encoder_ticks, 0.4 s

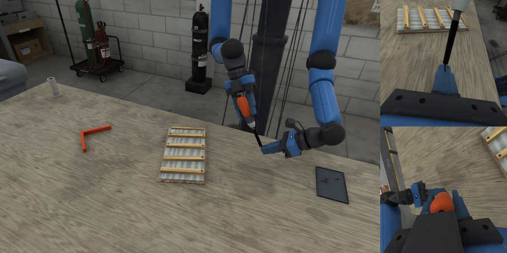R joints -27 5 108 14 -80 33, 498 52 213, 36 44 -82, 1 -88 -47, 39. L joints 14 16 59 52 -92 70, 499 142 76, 0 -80 -59, -100 0 0, 2. Torso joints 762. Base. Camera 1239 183 665, -74 -35 -58, -43 90 1
1745,2105,3275,2205,1135,2425,39,2211,2229,2720,2634,999,2839,2,762,0,0,2048

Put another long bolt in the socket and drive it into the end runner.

1741,2104,3262,2207,1148,2426,1,2211,2230,2721,2640,996,2839,0,762,0,0,2048
